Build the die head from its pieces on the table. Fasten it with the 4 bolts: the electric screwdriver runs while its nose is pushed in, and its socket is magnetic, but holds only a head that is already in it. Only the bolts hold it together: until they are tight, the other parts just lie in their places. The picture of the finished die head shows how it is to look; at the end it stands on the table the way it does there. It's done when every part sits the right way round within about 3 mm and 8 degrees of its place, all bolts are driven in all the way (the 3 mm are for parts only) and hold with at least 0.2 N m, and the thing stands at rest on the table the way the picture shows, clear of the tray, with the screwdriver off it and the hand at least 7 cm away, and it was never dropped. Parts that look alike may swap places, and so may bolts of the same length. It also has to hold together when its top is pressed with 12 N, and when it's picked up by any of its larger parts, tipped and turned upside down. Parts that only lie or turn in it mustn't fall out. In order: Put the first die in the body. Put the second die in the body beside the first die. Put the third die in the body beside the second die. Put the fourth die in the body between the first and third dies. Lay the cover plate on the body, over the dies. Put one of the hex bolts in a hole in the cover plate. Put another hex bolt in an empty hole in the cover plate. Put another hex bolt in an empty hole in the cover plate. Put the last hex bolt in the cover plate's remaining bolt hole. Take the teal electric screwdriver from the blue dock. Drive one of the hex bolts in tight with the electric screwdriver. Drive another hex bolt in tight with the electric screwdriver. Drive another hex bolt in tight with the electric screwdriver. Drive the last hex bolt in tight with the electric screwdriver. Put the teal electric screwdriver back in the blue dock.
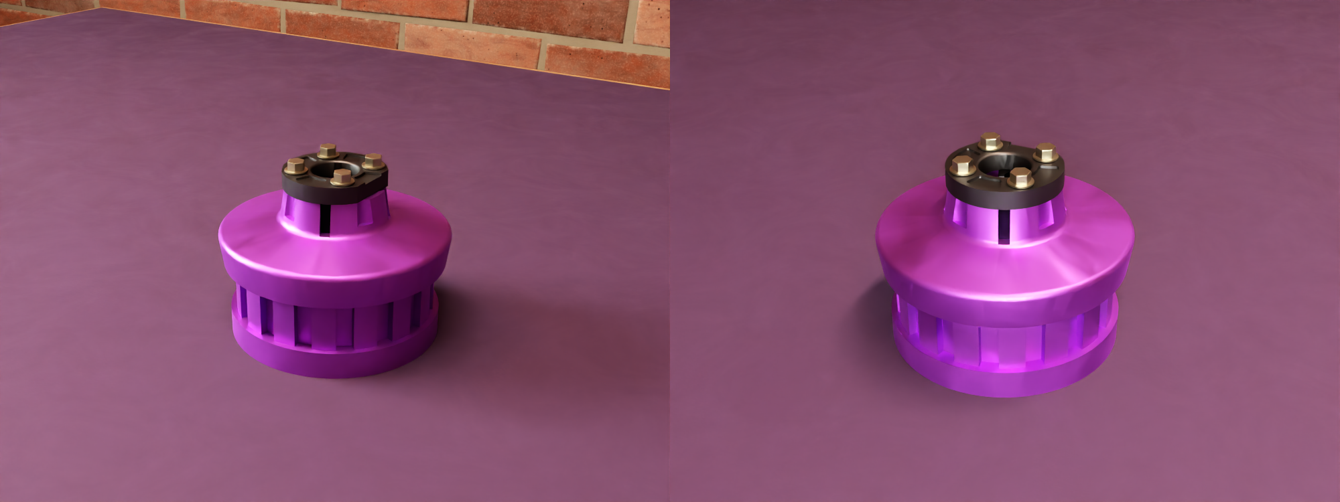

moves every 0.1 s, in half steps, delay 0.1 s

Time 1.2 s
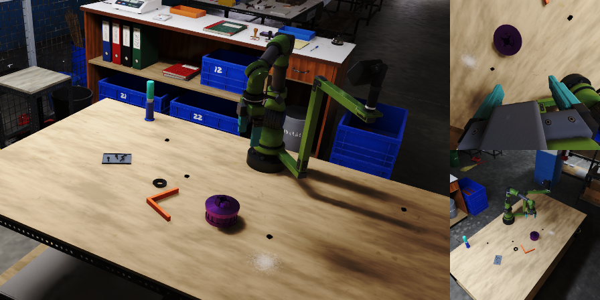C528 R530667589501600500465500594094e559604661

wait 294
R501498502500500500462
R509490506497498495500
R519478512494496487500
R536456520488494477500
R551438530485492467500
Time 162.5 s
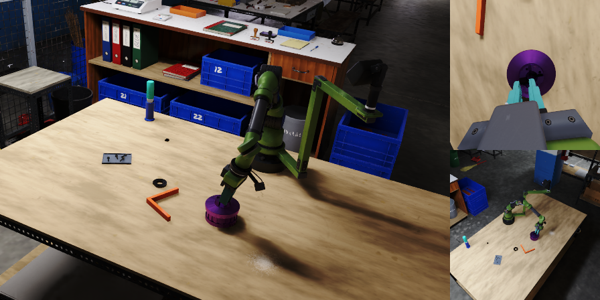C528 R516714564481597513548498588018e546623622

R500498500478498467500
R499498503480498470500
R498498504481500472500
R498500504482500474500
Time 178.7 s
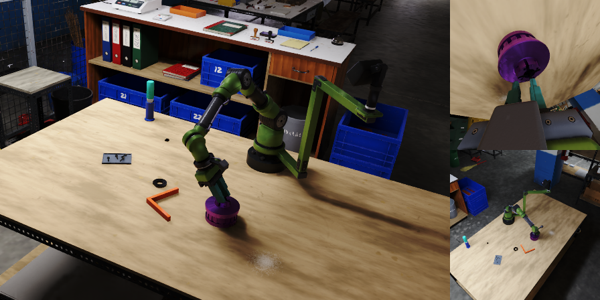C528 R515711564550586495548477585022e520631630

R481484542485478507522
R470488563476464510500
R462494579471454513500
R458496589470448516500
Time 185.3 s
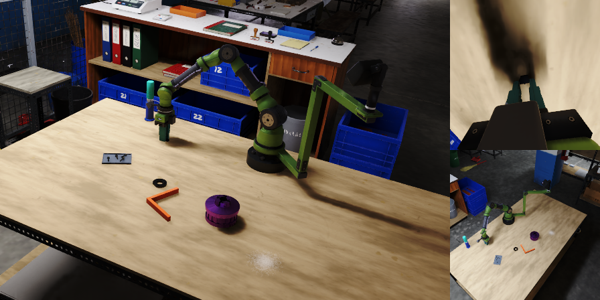C528 R451735704501600500461500408019e513631703

hold
R500500500500500500497
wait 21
R500498500
R500492500
R502482499
R507470489501506502500
R514462473504512502500
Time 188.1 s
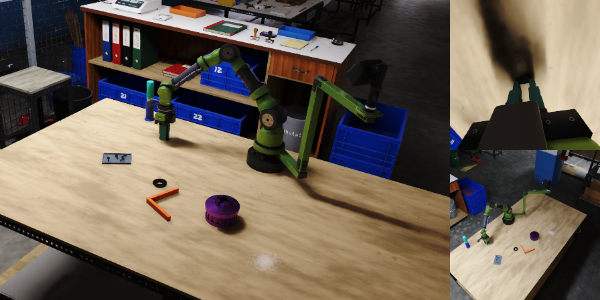C528 R451733704501600500461500408018e514630703

R526462449508518502500
R535468430511526503500
R541472417512530504500
R545474412512532504500
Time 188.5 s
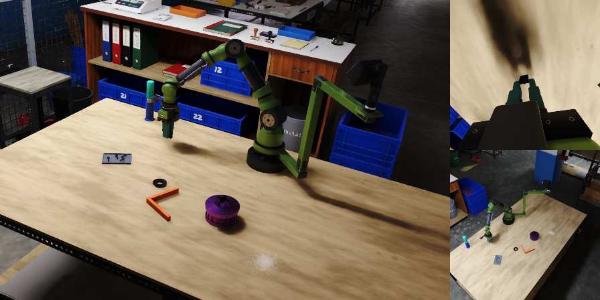C528 R457725691499600507446505416018e521619690

R547476411513532502500
R548478413513534502500
R546480414512534504500
R547482415512534504500
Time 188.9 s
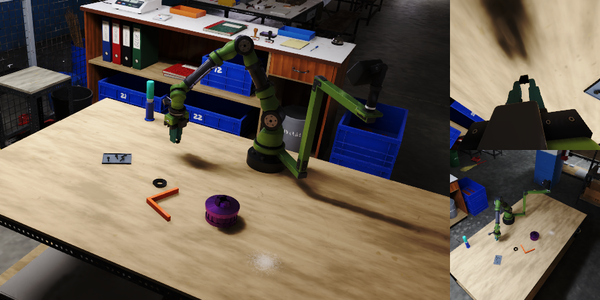C528 R466720674499599516429510430018e525614679

R549482414514532503500
R549482414514532503500
R549482414512534504500
R548484413512534504500
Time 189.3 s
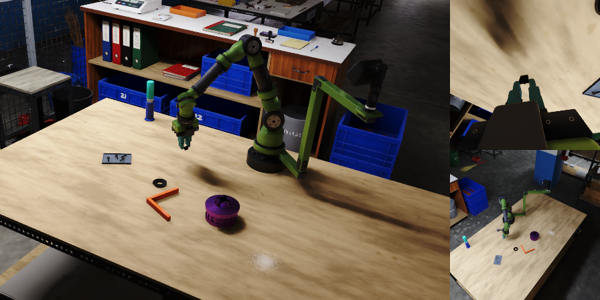C528 R477716655500596527414514451018e530611668

R548484413512534504500
R550486413511534503500
R551488415511532503500
R551490415514532503500
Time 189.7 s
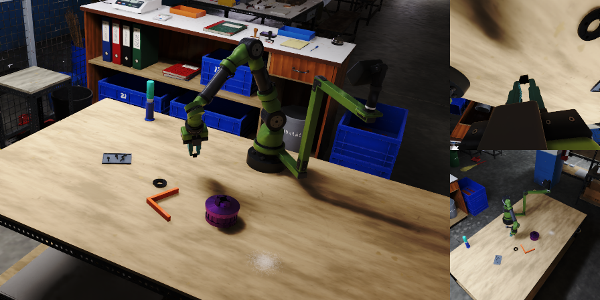C528 R489712634506593536403514479018e529612657

R550492413514534503500
R549494412512534504500
R552496412512534504500
R555498413512534504500
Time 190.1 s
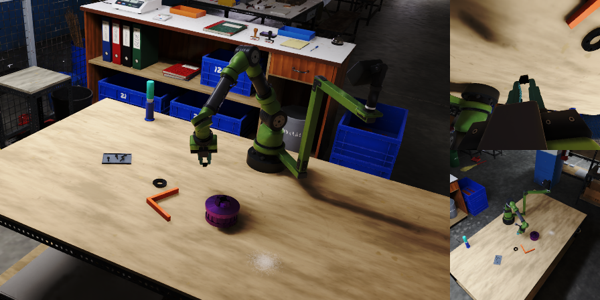C528 R499710617512589543401512502018e526616648

R555500413512534504500
R557502412514532503500
R554502411514532503500
R550502416512532504500
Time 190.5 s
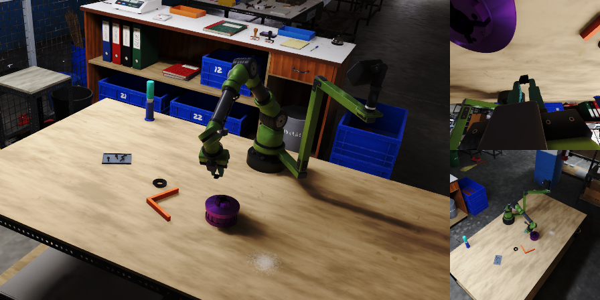C528 R511710597520585548404507528018e525624634

R542508430509528504500
R532514448507522503500
R519522470503514501500
R509528488500506500500
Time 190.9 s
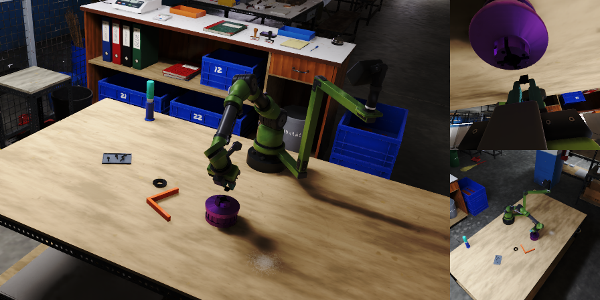C528 R521711582528582551412500548018e526634621

R501522495497502502500
R496512493493500504500
R493502492484500508500
R493496492475500513500
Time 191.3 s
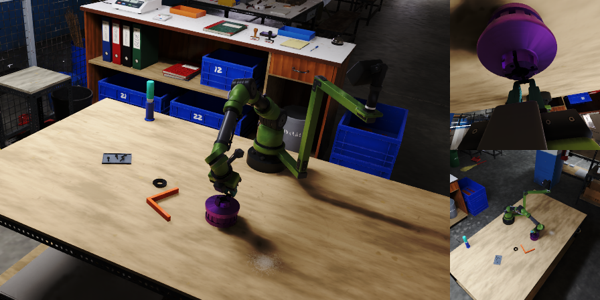C528 R521716579528584547414500550018e525634621

R492494491467500520500
R493494488462498523500
R493492488463500520500
R494492490470500516500
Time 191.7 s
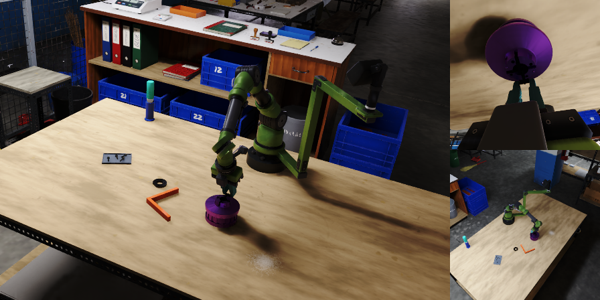C528 R520715578516594528413500550019e528625629

R494488494481500511500
R496486498488500507500
R493486497485500509500
R489488493478498513500
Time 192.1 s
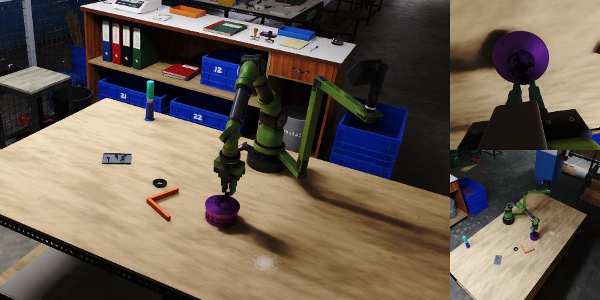C528 R519713577507599511414500550018e533617638

R481494488469496519500
R475500485462496523500
R476502487466498521500
R479502489474498516500
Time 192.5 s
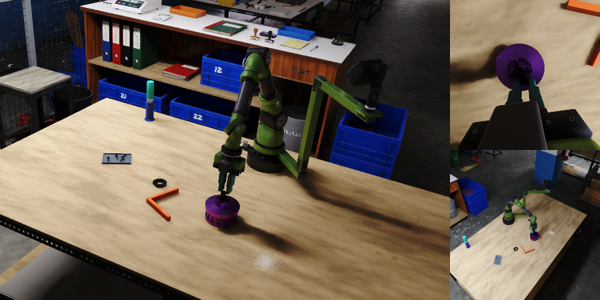C528 R515712574494599490413500548018e537613644

R489502493485498509500
R495502496
R499502498498500501500
R500500500
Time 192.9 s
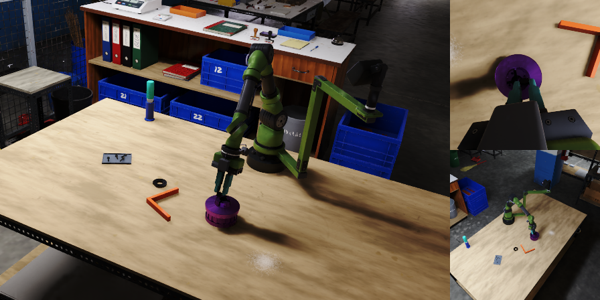C528 R512713573486596477412499548018e539611646

hold
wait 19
R500500500500500500492
R500502500501500502500
R502504499500500504500
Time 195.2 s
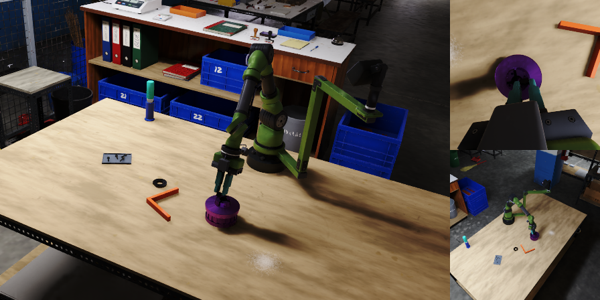C528 R512713573486596477412499548018e539611646

R502504499500500504500
R500504500
R503506501
R502506503502500499500
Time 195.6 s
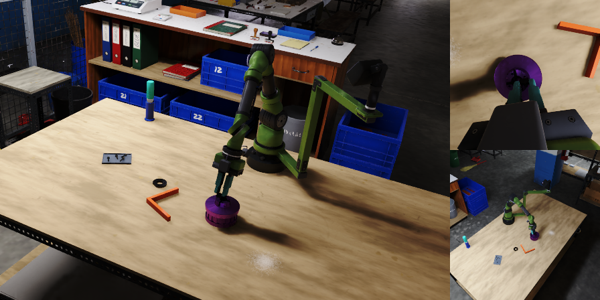C528 R512713573484596478412496548018e540611645

R502502503514500492500
R502502503530500484500
R503500501538500482500e461534458
R502498499537502484500
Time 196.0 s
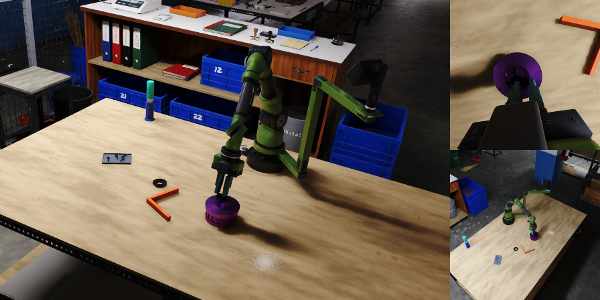C528 R513714573489599488412496547018e537614642

R499498498536502485500
R499500498535500484500
R499500498531500486500
R498500497529502490500
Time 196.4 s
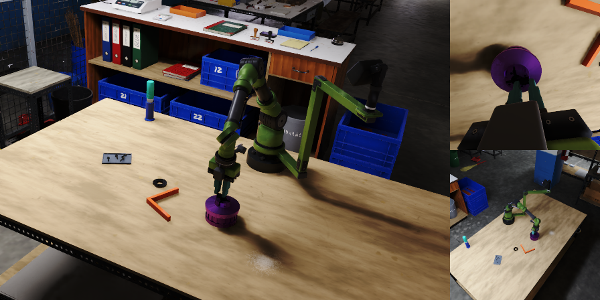C528 R513713573502599516412494546018e530623631

R498502497521502492500
R500504496510500497500
R500504496497500502500
R501504497488498507500
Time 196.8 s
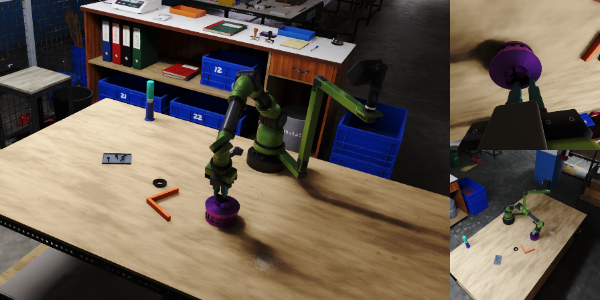C528 R513713572509595531412493546018e528630624

R500504500485498507500
R500502500487500506500
R499500498
R499500498
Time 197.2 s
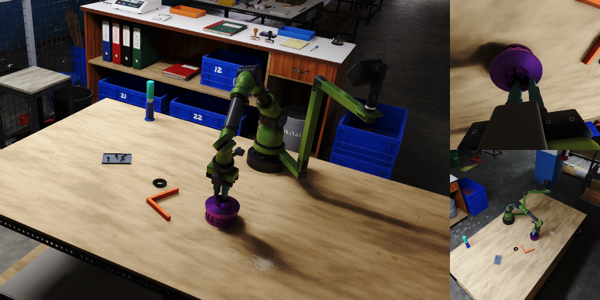C528 R513714572504597523412493546018e529626627

hold
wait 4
R497502499492498498507
R497504502480498491500
R495502503475500485500
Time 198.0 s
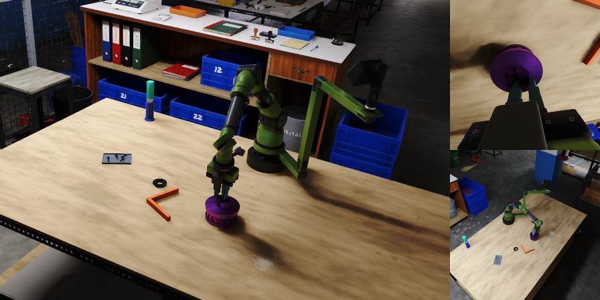C528 R513715572505598521411494546018e529625628

R494498501474502481500
R494496501478502478500
R494498501479500477500
R497500502481500476500
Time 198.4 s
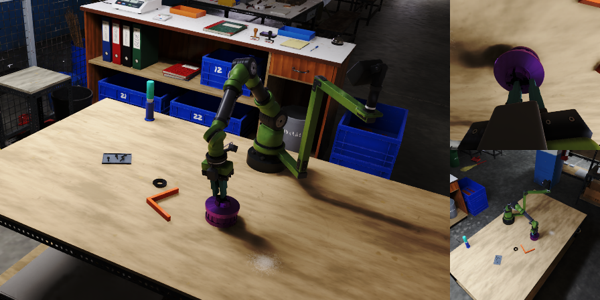C528 R512714572519598503413515546018e524623637

R497500502484500477500
R497502502488500479500
R498506501
R500508500
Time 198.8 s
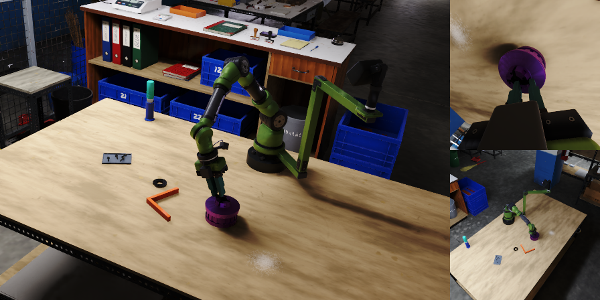C528 R511715573535593491417535543018e517625642

R500506500
R500504500
hold
hold
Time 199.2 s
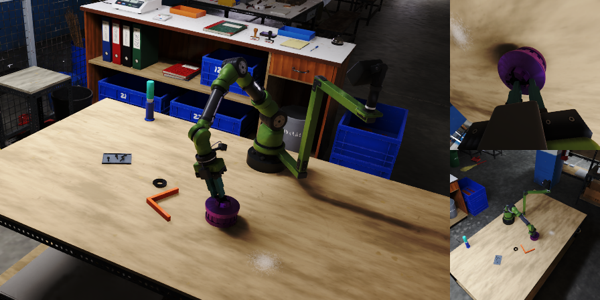C528 R511716573536593490417536543018e516626642

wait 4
R500500500500500500515
R500500500500500500504
R500498500
R500496500
R500492500504500500500
R503490501511498498500
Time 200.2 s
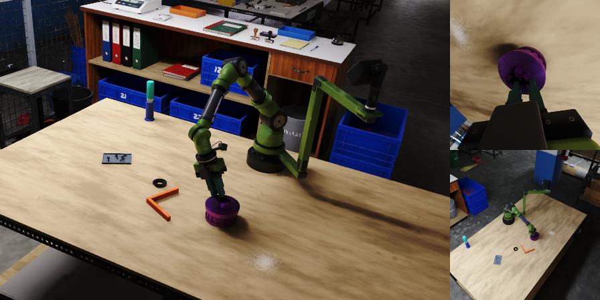C528 R511715573536593491417536543018e516625642

R504490500519496496500
R507492500527496495500
R507494500533494496500
R507496500533492496500
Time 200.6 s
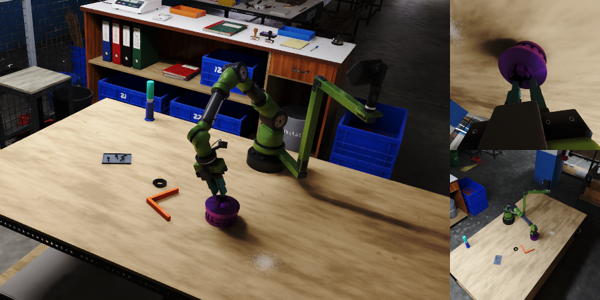C528 R512713573539592507417531546022e517628637

R506498499530494496500
R504498500526496496500
R504498500519498496500
R503500501509498499500
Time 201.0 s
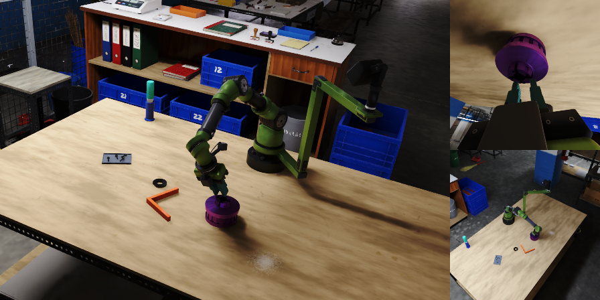C528 R513712573540587528416524549022e518636626

hold
R500500500500500500500
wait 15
R500502500
R498504501
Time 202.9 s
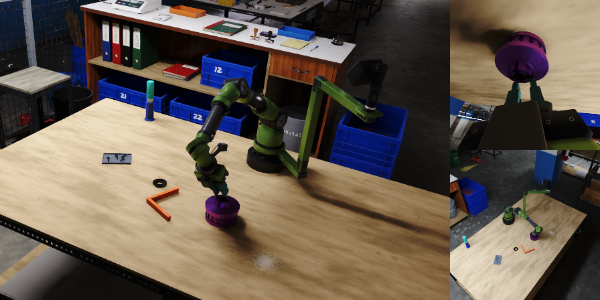C528 R514712573541586530416523549022e518638624

R497506502
R497508502
R498508501
hold
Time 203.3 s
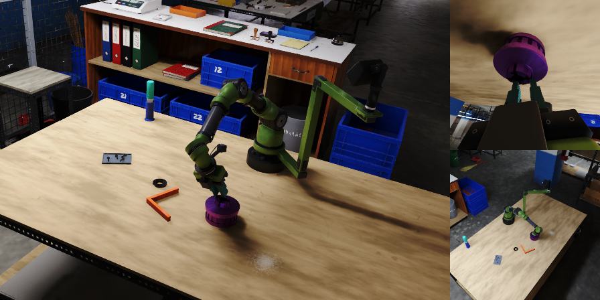C528 R513713573541586530416523549022e518638624

R498506501500500500495
hold
hold
hold
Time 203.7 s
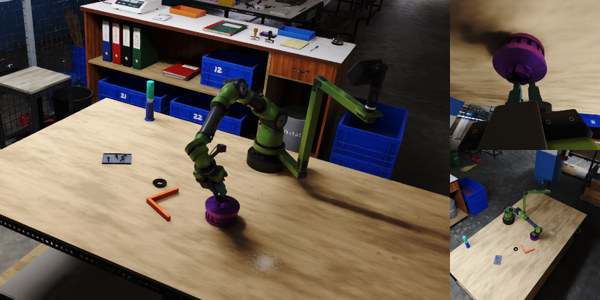C528 R513714573541586530416523549017e517638624

hold
hold
R503504501500500500496
hold
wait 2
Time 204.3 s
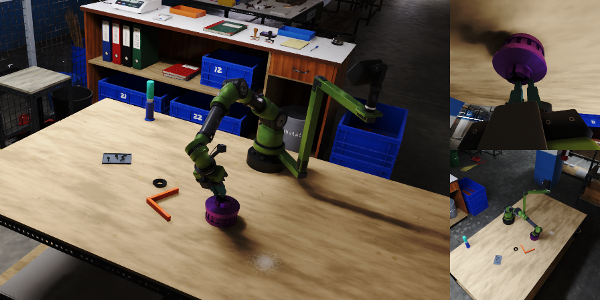C528 R513714573540587530416523549013e518638624

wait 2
R500500500
R500494500
R503490501500500500509
R502490499
R502494499
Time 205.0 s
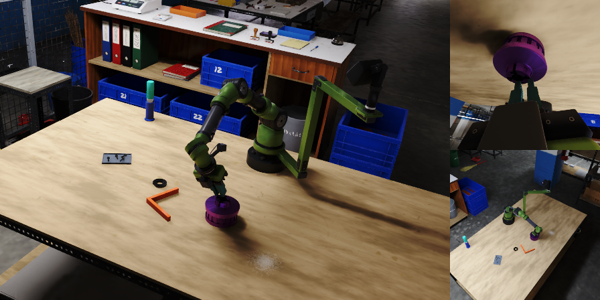C528 R513713573540586530416523549013e518638624

hold
hold
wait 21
R502504499
R503506501
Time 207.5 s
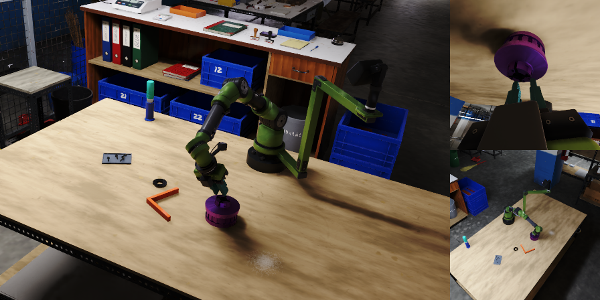C528 R513712573540586530416523549022e518637624

R503506501
hold
R500504500
R499506498
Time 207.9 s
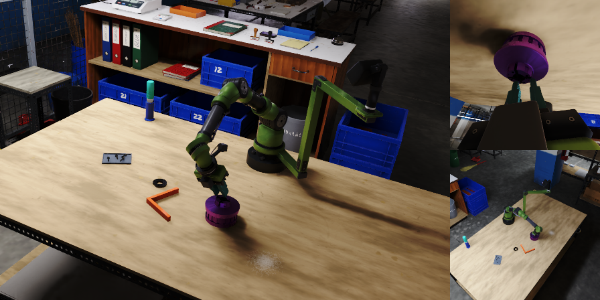C528 R514713573540586530416523549022e518638624

R499506498
R500504500
R500504500500500500496
hold
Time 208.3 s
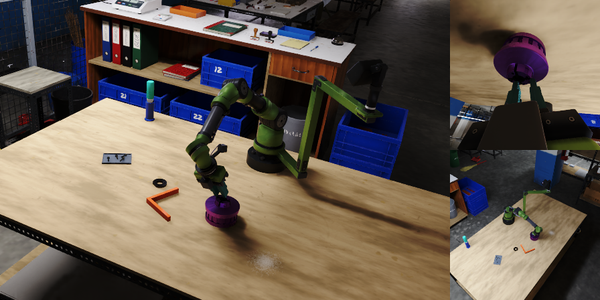C528 R513713573540586530416523549022e518638624

hold
R500502500500500500506
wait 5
R500498500
R500492500499498498504
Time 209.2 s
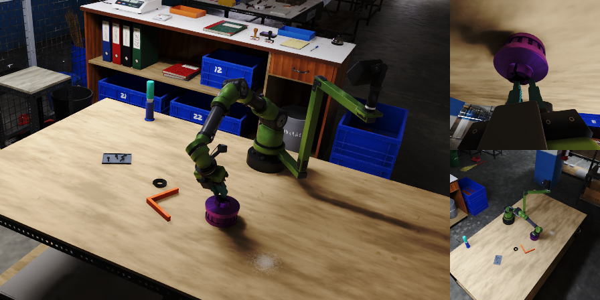C528 R513714573540586530416522549018e518638624

R500488500
R498490501500500500500
R498494501
hold
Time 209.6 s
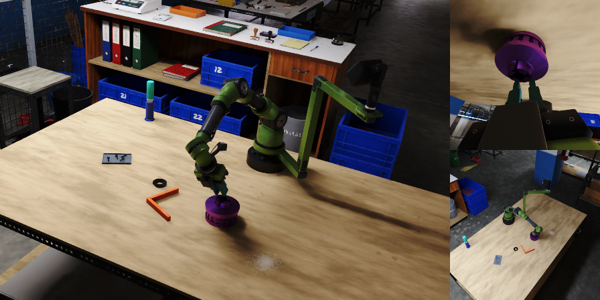C528 R513712573541586530416523548022e518638624

hold
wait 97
R497494502
R492488507499502503500
R479484515497506507500
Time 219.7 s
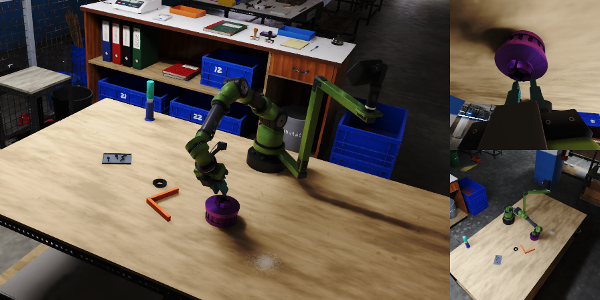C528 R513711573541586530416523548022e518637624

R462482526496508509540
R442486540494512513540
R430494550491516517540
R425502554491518520540
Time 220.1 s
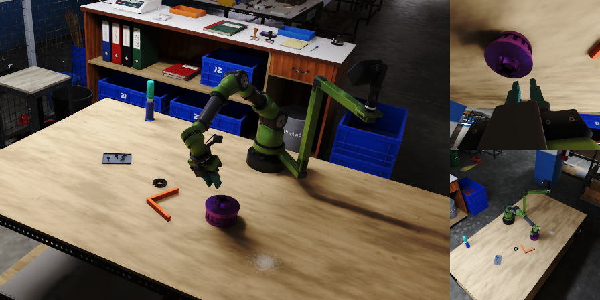C528 R505708579536590525417519553022e518632631

R425506557493518519540e492474552
R422510557493516519528
R421516555491516520500
R424522556493516519500
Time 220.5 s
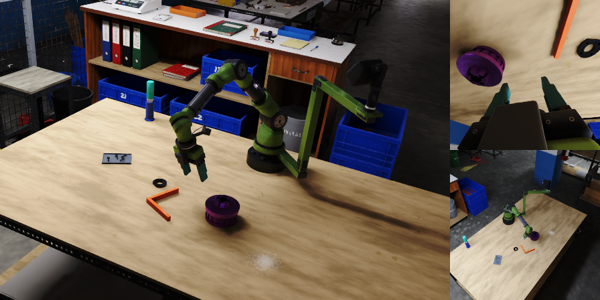C528 R488709591526596514423511563073e516626642

R426528556493516519500
R425534554493516519500
R425534550493516519500
R430536547493516519500
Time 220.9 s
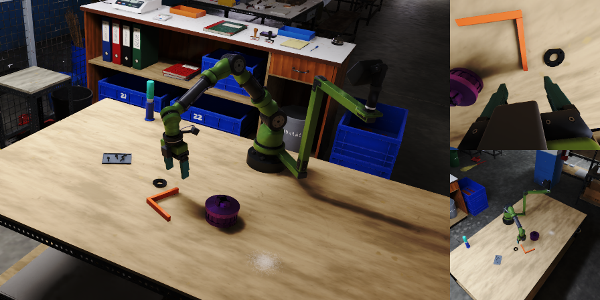C528 R471715603513599506430505572075e514624649

R440538541493514516500
R458542530495508510500
R474540518497506507500
R487532510
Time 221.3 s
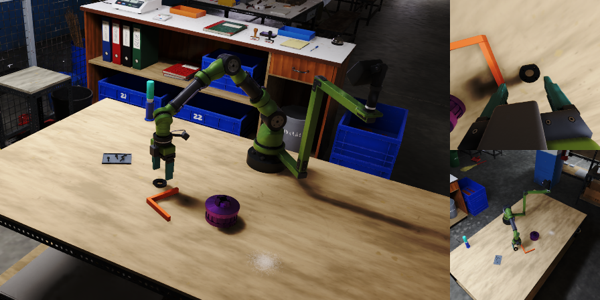C528 R458725612502600500438501578075e509627653

R498520504
R500510500
hold
hold
